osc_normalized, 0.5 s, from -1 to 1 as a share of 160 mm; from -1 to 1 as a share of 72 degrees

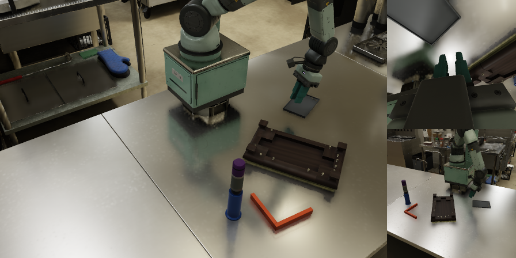R 265 232 84, -5 -29 -96, 97 -23 2, 18. Camera 972 -709 882, -63 42 -65, 56 83 0

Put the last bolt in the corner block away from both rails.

[-0.080, 0.213, -0.026, -0.135, -0.005, 0.408, 0.68]
